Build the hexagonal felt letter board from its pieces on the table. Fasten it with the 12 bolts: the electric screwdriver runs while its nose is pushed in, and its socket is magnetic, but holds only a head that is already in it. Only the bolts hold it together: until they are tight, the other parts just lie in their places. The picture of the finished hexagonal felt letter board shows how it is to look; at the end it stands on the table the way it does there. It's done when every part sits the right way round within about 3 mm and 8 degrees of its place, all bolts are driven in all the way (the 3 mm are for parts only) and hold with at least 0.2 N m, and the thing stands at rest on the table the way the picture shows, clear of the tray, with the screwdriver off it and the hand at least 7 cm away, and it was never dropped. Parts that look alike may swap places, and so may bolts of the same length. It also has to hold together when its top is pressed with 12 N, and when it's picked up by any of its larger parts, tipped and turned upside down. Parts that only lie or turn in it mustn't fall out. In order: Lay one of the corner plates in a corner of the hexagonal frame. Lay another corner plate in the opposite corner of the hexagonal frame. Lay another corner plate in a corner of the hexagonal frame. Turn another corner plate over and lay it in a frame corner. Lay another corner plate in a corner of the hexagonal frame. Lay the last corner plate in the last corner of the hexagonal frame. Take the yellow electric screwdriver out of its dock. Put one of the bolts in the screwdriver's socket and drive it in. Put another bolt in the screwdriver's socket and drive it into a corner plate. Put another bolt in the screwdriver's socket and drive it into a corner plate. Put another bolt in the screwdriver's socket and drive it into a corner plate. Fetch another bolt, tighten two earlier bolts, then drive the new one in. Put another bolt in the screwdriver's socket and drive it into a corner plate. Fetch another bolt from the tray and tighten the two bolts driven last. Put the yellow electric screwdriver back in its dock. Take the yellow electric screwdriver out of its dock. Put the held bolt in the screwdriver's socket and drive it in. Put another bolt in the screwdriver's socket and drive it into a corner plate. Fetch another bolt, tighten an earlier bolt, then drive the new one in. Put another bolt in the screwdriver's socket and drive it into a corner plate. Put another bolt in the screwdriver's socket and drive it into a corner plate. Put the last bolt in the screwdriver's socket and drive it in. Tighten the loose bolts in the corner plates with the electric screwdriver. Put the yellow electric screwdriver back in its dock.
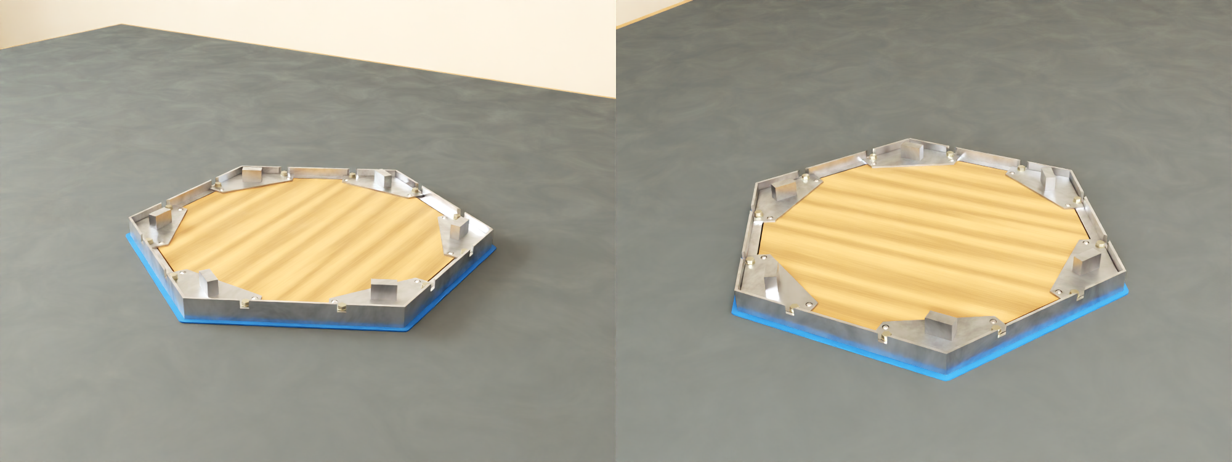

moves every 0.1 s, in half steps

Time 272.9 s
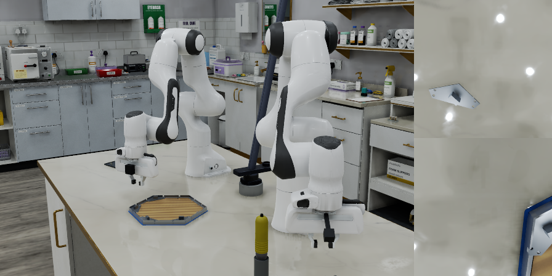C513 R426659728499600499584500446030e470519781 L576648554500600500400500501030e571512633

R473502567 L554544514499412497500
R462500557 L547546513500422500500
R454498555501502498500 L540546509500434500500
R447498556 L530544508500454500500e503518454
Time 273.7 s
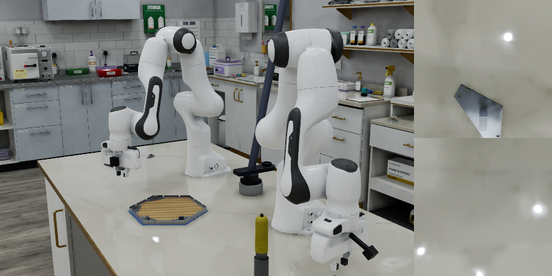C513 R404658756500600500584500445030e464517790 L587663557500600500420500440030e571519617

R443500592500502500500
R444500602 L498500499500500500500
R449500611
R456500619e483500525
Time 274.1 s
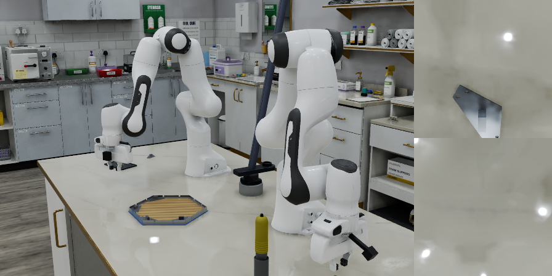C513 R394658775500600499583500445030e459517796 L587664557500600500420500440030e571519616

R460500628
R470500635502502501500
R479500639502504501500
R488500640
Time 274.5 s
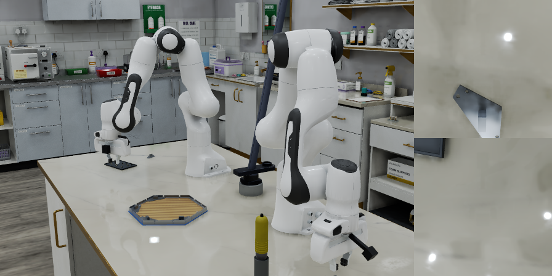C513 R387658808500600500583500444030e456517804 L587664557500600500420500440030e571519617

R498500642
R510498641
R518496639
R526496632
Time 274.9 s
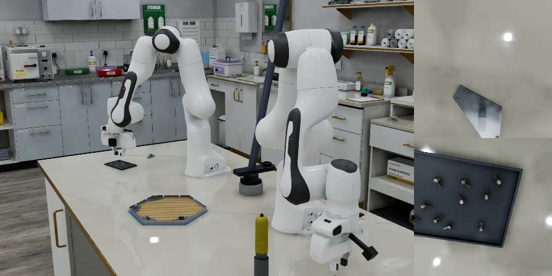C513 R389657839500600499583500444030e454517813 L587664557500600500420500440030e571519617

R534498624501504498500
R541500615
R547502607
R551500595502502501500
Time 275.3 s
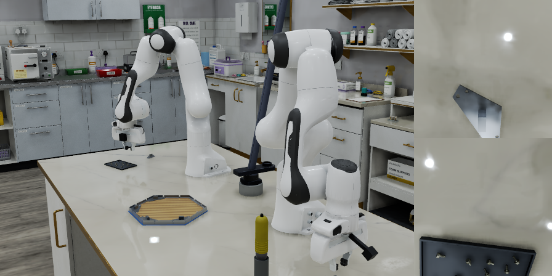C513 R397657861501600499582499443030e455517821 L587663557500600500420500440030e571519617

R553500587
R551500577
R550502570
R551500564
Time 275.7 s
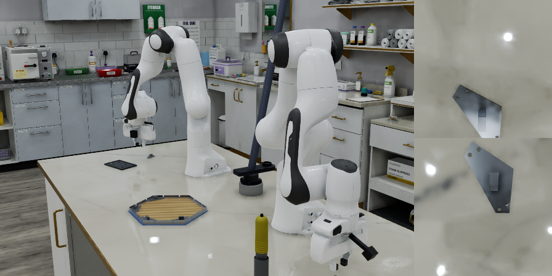C513 R410657880500600500582500442030e456517827 L587663557500600500420500440030e571519617

R550502556500502500500e502502514
R542506546
R534514535501502498500
R524522523
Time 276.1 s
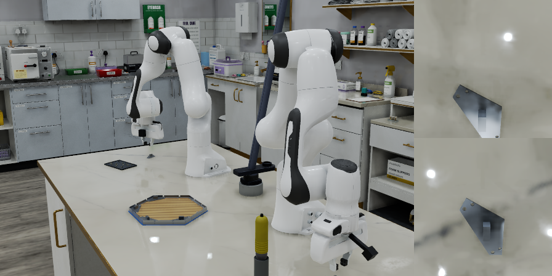C513 R419659889500600499581500442030e455518830 L587663557500600500420500440030e571519617

R513524513
R506522505
R501516503
R500508500
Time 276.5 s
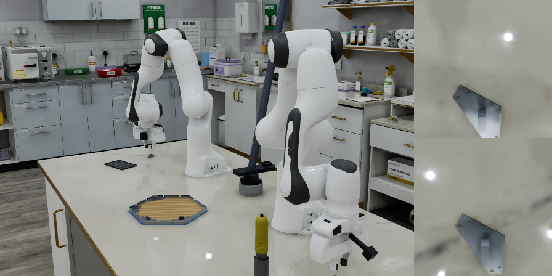C513 R420663890500600500581500442030e451521833 L587663557500600500420500440030e571519617

hold
hold
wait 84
L499502502
L499508502
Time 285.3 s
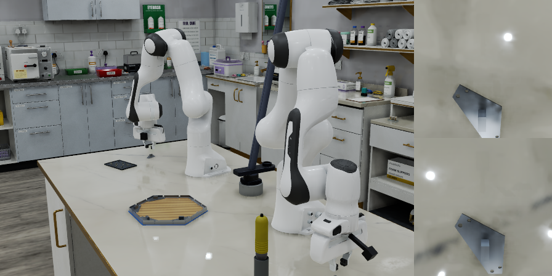C513 R420663890500600500581499442030e451521833 L587664557500600500420500440030e571519616

L498518504
L497526505500502500500
L496528507
L496528504500502500500
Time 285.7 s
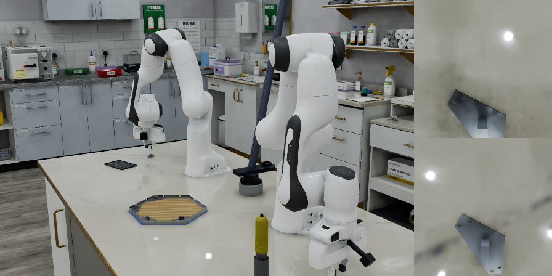C513 R420663890500600500581499442030e451521833 L586669558500600500420500441030e571522612

L497524501
L499518502
L500510500
L501506498
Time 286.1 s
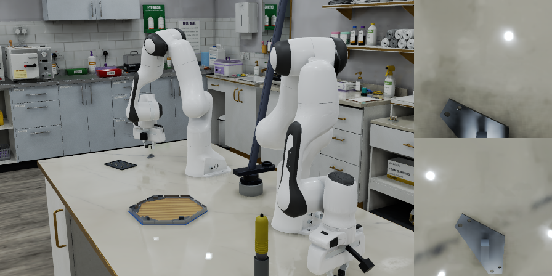C513 R420663890500600500581499442030e451521833 L586673559500600500419500441030e572524608

hold
hold
L499500502500500500470
hold
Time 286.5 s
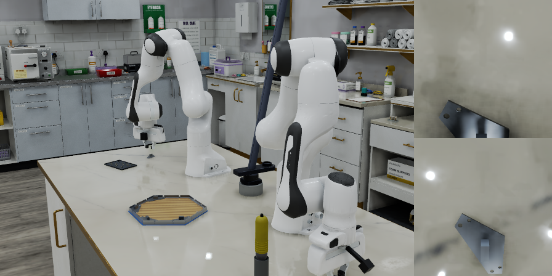C513 R420663890500600500581499441030e451521833 L586673559500600500419500441022e572525607

L500500500
hold
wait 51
L500498500
L500492500
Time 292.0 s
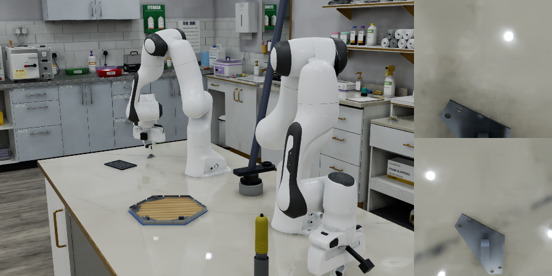C513 R420663890500600500581500442030e451521833 L586673559500600500419500441007e572524608

L496484500500502500500
L486476502500508500500
L469470504500516500500
L445468511500528500500
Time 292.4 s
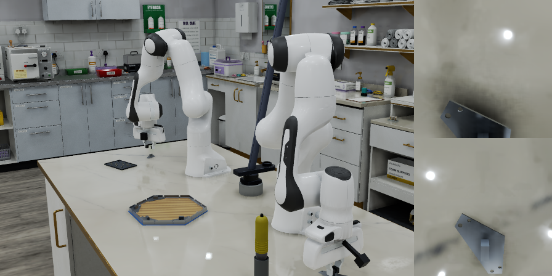C513 R420663890500600500581500441030e451521833 L582668559500600500416500446007e570521613

L428470513500538500500
L411476516500546500500
L404482517502552501500
L404486521503554499500
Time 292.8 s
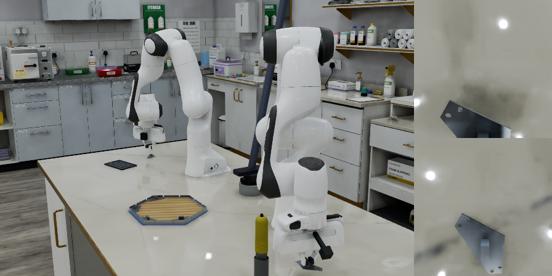C513 R420663890500600500581500442030e451521833 L564663562500600500403500477007e565517621

L411486522500556500500
L418490526499560502500
L424494527501562503500
L427496528502564501500
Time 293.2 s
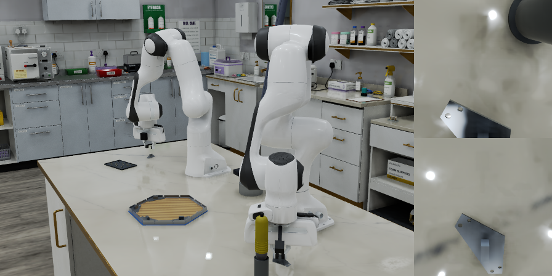C513 R420663890500600500581500441030e451521833 L546661568500600500403500523007e562515625

L431498530500566500500
L430500532500568500500
L423502537500568500500
L418502544502566501500
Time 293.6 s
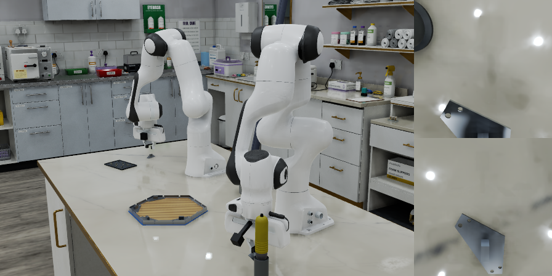C513 R420663890500600500581500441030e451521833 L530661575501600500427501568007e558515628

L415500554502566501500
L413498562499568502500
L412498572499568502500
L413500584502568501500
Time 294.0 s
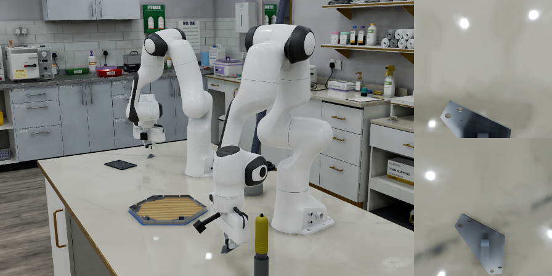C513 R420663890500600500581500442030e451521833 L511660589501600499471501596007e553515631

L415500594502568501500
L418500604502566501500
L425500614502566501500
L433500621502568501500
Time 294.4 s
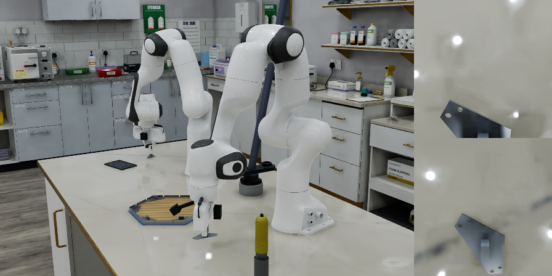C513 R420663890500600500581500442030e451521833 L493660611501600500522500598007e548515636

L443500626501568503500
L453502629501568503500
L467502629502568501500
L477502625502568501500
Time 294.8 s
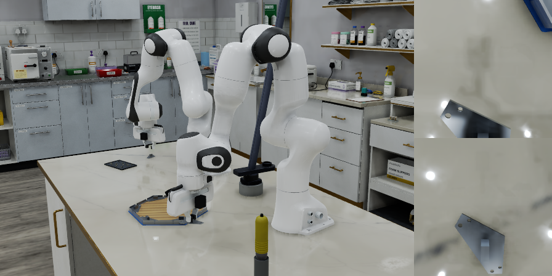C513 R420663890500600500581500442030e451521833 L483660639500600500568500573007e544515642

L485502623502568501500
L495502616502568501500e486504515
L505500610502568501500
L511500602502566501500
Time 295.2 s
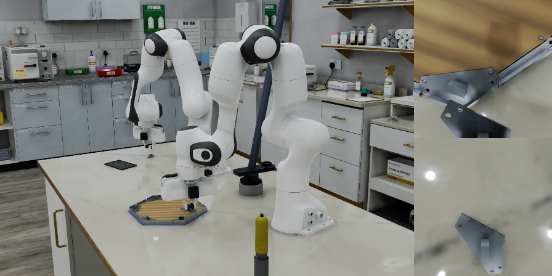C513 R420663890500600500581500442030e451521833 L482660664500600499596500529007e541516647

L516502593501568498500
L519502583501568498500
L519502574502564501500
L520506564502560501500
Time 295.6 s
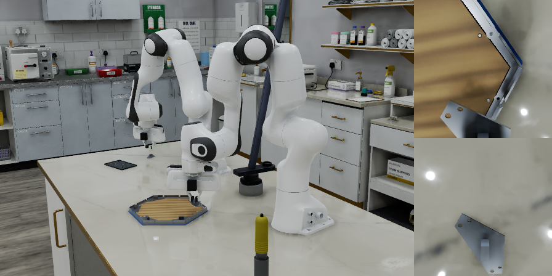C513 R420663890500600500581500441030e451521833 L486660683500600499597500478007e538516650

L519510552502552501500
L515514537501540498500
L509516522501526498500
L504516511
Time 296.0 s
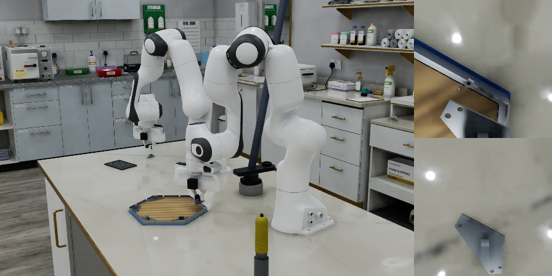C513 R420663890500600500581500442030e451521833 L489663691500600500586500450007e533519650

L503512504502502501500
L500506500
hold
hold
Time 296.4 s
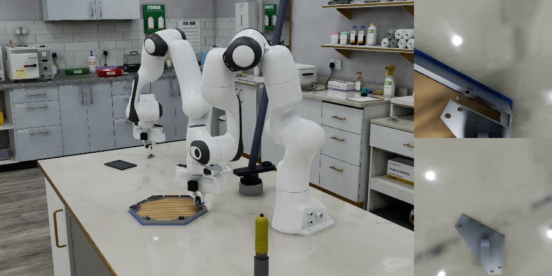C513 R420663890500600500581499441030e451521833 L489665692500600501585500447007e531520650

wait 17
L500502500
L500504500
L500508500498502499500
L501510498
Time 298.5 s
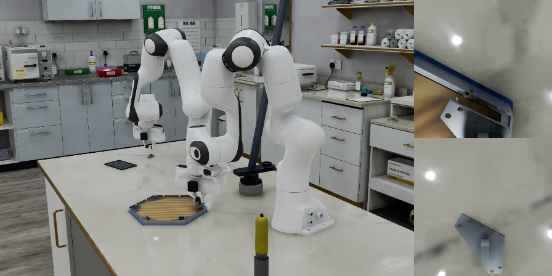C513 R420663890500600500581500441030e451521833 L489666692500600500585500447007e530521650

L501512498
L501508498
L501506498
L500508500
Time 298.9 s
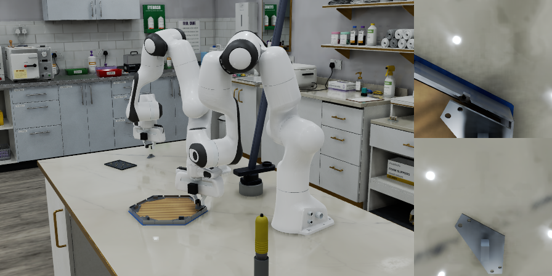C513 R420663890500600500581500442030e451521833 L489668691500600500585500447007e528522650

L502508501
L502506501
L500504500
L500504500
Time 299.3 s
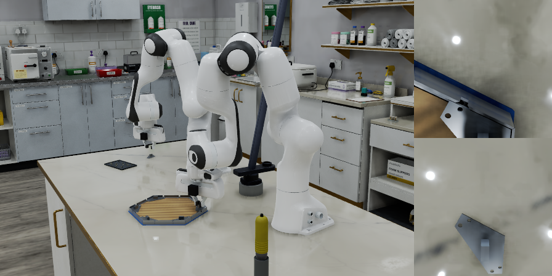C513 R420663890500600500581500442030e451521833 L489669692500600500585500447007e526523650

L502504501
L501504498
L500504500
L500504500
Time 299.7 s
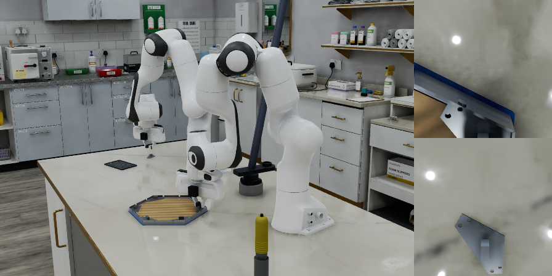C513 R420663890500600500581500441030e451521833 L489670691500600500585500447007e525524650

hold
L500502500
hold
L500502500
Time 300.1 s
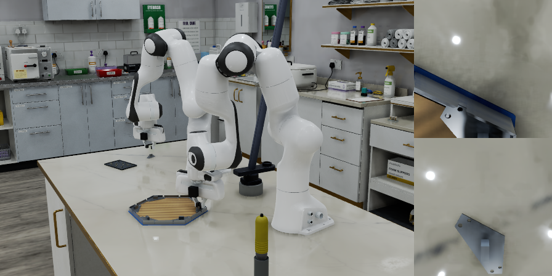C513 R420663890500600500581500441030e451521833 L490671692500600500585500447007e525524650

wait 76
R500502500
R500508500
R502514501
R504522502
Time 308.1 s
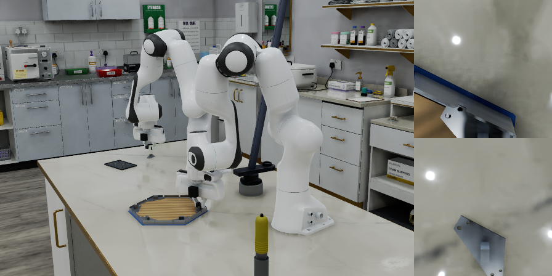C513 R420665890501600500581499442030e449522834 L490671692500600500585500447007e525524650

R504528502
R504530500
R502526501
R502520501
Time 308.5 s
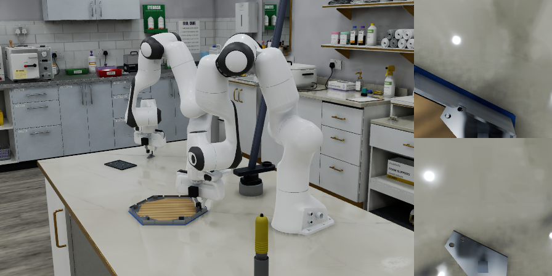C513 R421671891500600500581500442030e445526837 L490671692500600500585500447007e525524650

R500514500
hold
R498502499
R500500500500500500470
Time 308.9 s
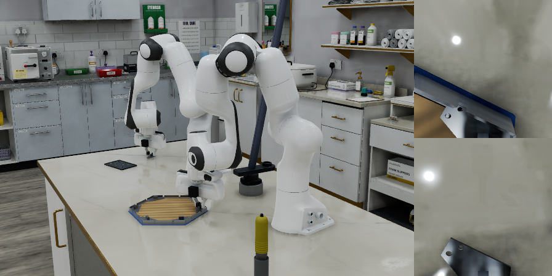C513 R421673891500600500581499441030e444527839 L490671692500600500585500447007e525524650

hold
hold
hold
hold
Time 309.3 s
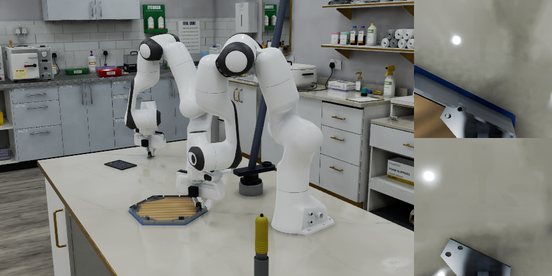C513 R421673891501600500581499442007e444527839 L490671692500600500585500447007e525524650

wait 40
L500502500500500500514
L500502500500500500507
hold
hold
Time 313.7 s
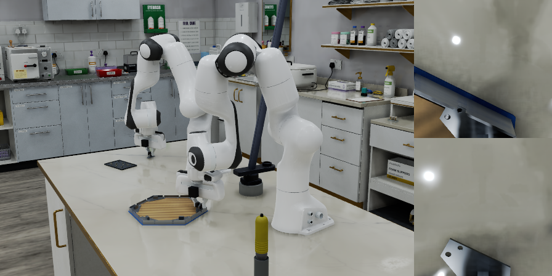C513 R421673891501600500581499442007e444527839 L490671692500600500585500447014e525524650

R500498500
R500494500
R499486497 L500498500
R503478490500496500500 L500494500
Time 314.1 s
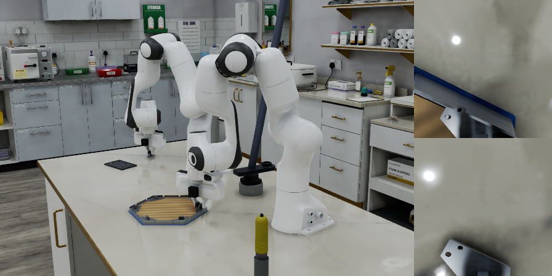C513 R421672890500600500581499442007e445526838 L490671692500600500585500447014e525524650

R503474481500494500500 L500488500
R498476472500490500500 L500480500
R492482467500488500500 L498472499
R487490464500486500500 L498464499500498500500
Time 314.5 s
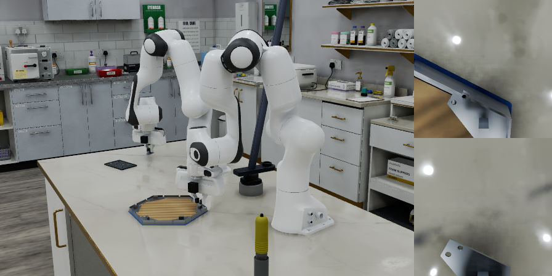C513 R420667885500600500585500447007e450521833 L489667692500600500585500447014e530521650

R480496463500486500500 L497462492500490500540
R471498463500486500500 L493460483500480500540
R467498463500486500500 L488462470500468500540
R464496460500486500500 L482464455500458500539
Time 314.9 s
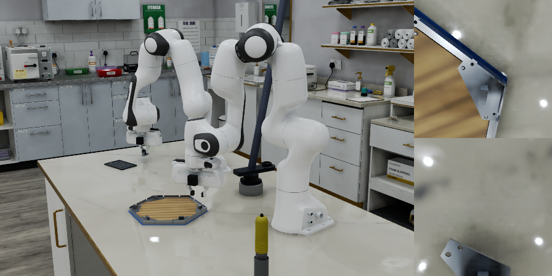C513 R414666876500600500591500458007e450520829 L487657687500600500593500463042e542515652

R464496455500486500500 L480468441500454500500
R464498451500488500500 L483474431500452500500
R464498446500488500500 L481478426500450500500
R463496436500486500500 L484474416498448499500
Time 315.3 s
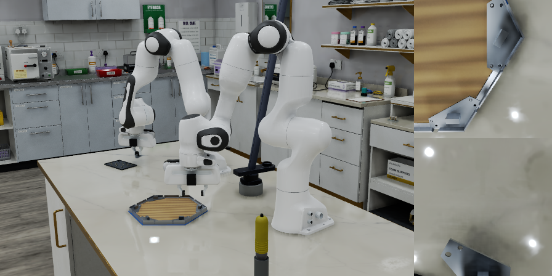C513 R406665865500600500594500467007e449520825 L483652671500600501600500500059e553512662

R460496424500486500500 L487470406498444499500
R457496411499486502500 L489470401498444499500
R456496400499484502500 L496472393498444499500
R462496385500484500500e502498452 L505472388497444501500
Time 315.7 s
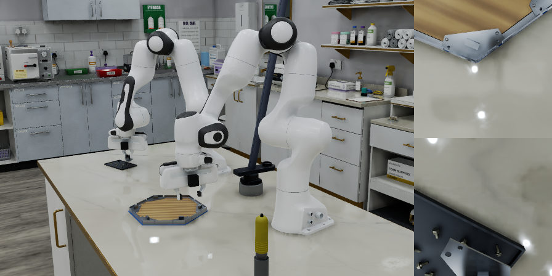C513 R397664844500600500597500478007e450519818 L482645649501600501591499541059e559511668

R469498370500486500500 L512472387497444501500
R476498356500486500500 L521472387500444500500
R486498345498484499500 L529472385500444500500e506502514
R501496333498484499500 L539472387498444499500
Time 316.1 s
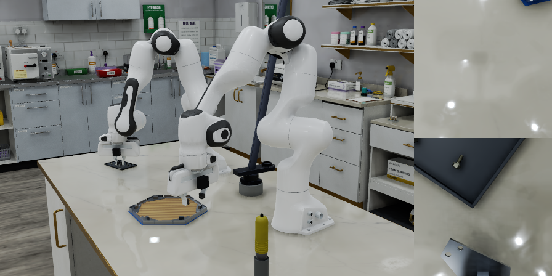C513 R393664812500600500599500488007e451519806 L487639624500600501566499575059e561512670

R516494325500484500500 L546472391498444499500
R536494321499484502500 L551472398498444499500
R554496326497484501500 L555472404498444499500
R570496334498484499500 L559472413498444499500
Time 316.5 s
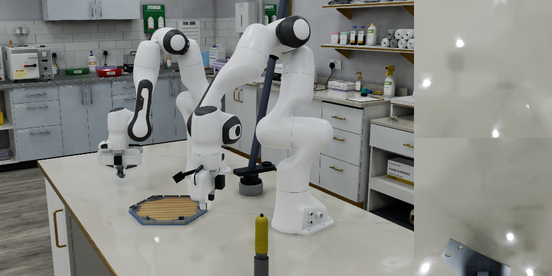C513 R402663774500600501600500499007e457518795 L499633602500600501528499596059e562512671

R581496344498484499500 L563474420498444499500e493504514
R592496358498484499500 L564474427498444499500
R600496376498484499500e545498464 L563474433499444497500
R603496393498486499500 L560472438499444497500
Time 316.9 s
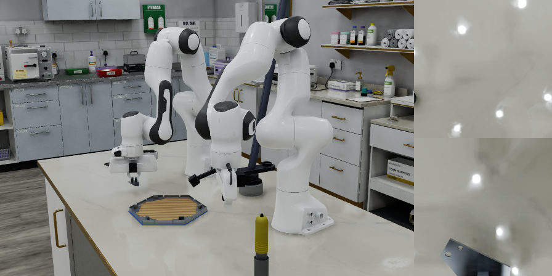C513 R423663744500600500599500511007e466518786 L513628587500600501486499599059e560513674

R602498408500486500500 L556472441498446499500
R596498425500484500500 L550472440498446499500
R591496438498484499500 L543472432499444497500
R586496449498486499500 L536474424499444497500e479496461
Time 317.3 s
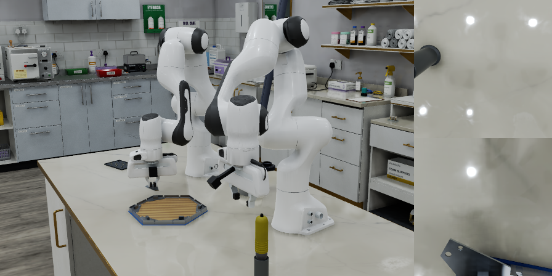C513 R443662729500600500598500521007e474518782 L523621573500600500446500584059e558512672

R581496458500486500500 L530474419498446499500
R573496467500484500500 L526474417500446500500
R567496473498484499500 L524474416500448500500
R562498480499486497500 L523478424498452499500
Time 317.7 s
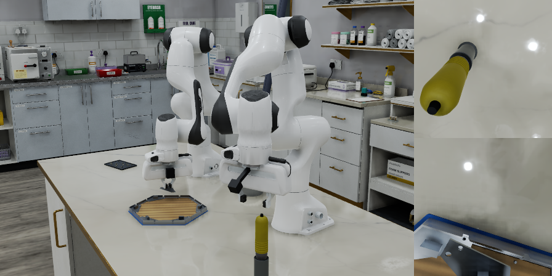C513 R459662722499600500595501532007e480517781 L529616555500600500417500555059e556511659

R557498484501486498500 L518482437498460499500
R549496487500486500500 L513488457500474500500
R546496489500486500500 L506492474500486500500
R542500492500486500500 L502496487498494499500
